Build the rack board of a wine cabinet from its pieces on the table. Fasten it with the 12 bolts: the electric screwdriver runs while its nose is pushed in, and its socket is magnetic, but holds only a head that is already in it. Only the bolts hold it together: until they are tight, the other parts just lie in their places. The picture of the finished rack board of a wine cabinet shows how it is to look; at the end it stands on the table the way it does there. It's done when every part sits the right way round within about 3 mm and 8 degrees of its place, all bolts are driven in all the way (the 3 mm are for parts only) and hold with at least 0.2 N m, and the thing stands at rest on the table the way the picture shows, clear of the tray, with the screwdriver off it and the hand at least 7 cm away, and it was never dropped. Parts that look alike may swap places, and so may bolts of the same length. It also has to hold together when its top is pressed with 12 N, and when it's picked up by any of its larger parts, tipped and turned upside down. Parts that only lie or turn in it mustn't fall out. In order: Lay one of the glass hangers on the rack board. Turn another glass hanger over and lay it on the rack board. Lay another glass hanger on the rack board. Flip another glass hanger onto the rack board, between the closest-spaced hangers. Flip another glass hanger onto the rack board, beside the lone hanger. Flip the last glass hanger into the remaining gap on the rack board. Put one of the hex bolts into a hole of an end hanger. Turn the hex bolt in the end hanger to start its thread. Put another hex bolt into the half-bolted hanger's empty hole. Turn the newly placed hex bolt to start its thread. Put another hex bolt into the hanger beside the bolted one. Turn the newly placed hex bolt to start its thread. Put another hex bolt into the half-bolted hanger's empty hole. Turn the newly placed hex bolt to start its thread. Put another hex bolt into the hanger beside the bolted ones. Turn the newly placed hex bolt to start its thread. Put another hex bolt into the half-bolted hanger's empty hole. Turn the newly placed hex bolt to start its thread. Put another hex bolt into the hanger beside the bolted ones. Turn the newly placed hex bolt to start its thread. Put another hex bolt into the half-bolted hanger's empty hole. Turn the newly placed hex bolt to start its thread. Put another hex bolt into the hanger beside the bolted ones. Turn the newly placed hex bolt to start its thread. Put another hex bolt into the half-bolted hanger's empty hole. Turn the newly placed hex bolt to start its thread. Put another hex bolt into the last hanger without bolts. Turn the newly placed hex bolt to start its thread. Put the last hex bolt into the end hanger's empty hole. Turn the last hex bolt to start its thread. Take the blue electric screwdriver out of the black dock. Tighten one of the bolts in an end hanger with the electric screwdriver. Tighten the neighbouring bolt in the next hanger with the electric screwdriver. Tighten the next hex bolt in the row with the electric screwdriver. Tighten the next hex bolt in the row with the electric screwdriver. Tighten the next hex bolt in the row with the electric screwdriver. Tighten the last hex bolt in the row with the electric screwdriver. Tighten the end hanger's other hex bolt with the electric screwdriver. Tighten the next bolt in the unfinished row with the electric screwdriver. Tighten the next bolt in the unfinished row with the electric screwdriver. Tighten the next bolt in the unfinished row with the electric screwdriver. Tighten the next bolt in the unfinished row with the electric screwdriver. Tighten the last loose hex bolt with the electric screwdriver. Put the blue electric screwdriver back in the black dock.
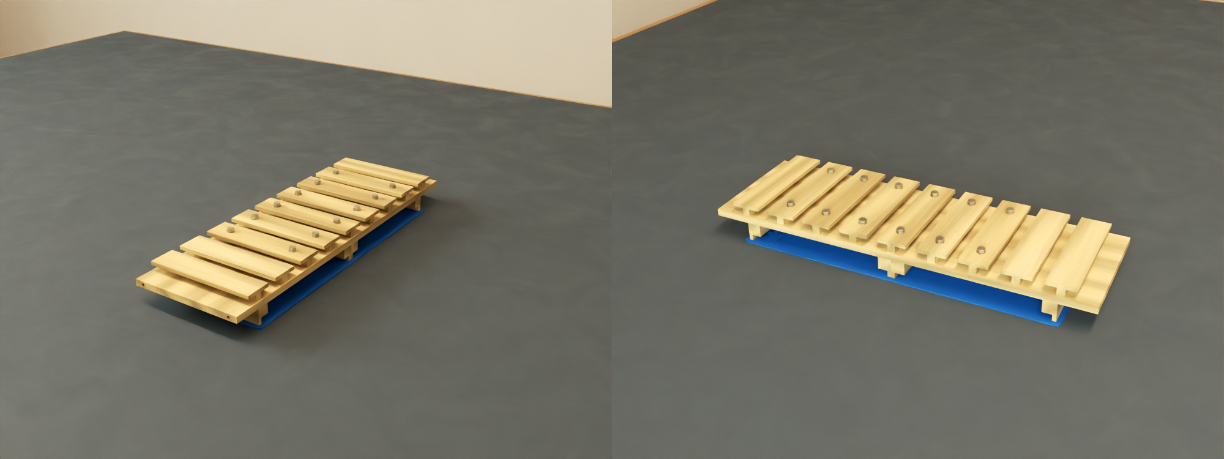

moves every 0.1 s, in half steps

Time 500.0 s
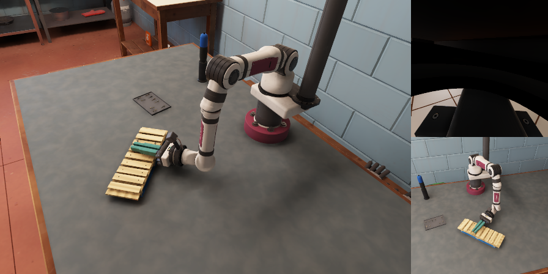C541 R447661425408511537463504407006

hold
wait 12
R502500501500500500515
R502500501500500500506
hold
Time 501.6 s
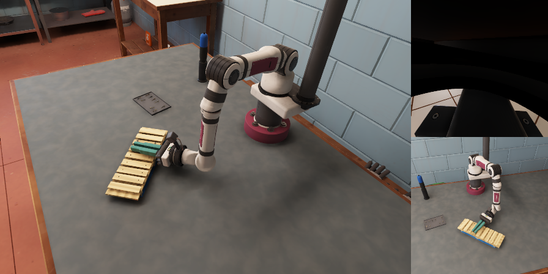C541 R447661426408511537463504407016

hold
hold
R500496500497500492500
R500490500492500482500
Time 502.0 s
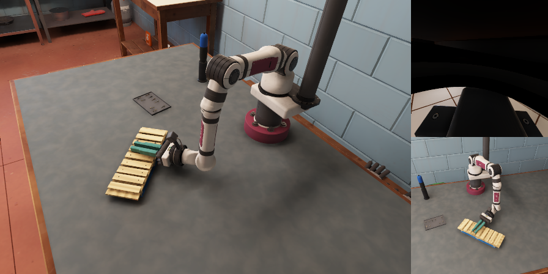C541 R447661426408513537463504407012

R500490500487500472500
R500494500485502462500
R500498500481502454500
R499500502479502449506
